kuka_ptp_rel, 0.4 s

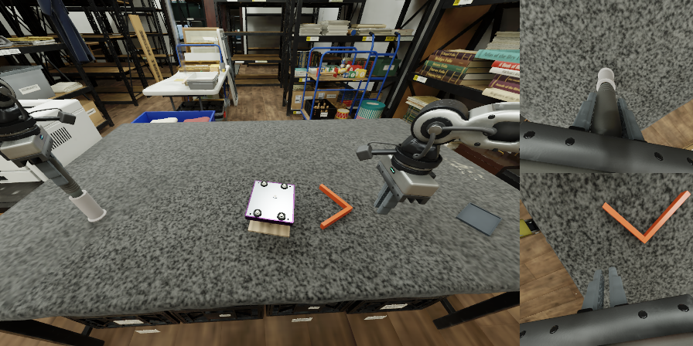R joints 124 65 -128 115 -80 78 -36, 388 -299 141, -1 0 -100, 99 -16 -1, 9. L joints 101 63 -100 61 -85 92 -56, 490 506 167, 0 0 -100, -81 -58 0, 32. Torso joints 344. Base. Camera 126 -2 468, 77 -2 -64, -3 -100 0

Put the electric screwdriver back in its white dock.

R: PTP_REL {A1 -0.03, A2 -0.10, A3 0.01, A4 -0.06, A5 0.03, A6 -0.01, A7 0.02}
R: GRIP(9.7)
L: PTP_REL {A1 -0.77, A2 -0.14, A3 -0.02, A4 -0.41, A5 0.18, A6 -0.70, A7 -0.24}
L: GRIP(57.6)
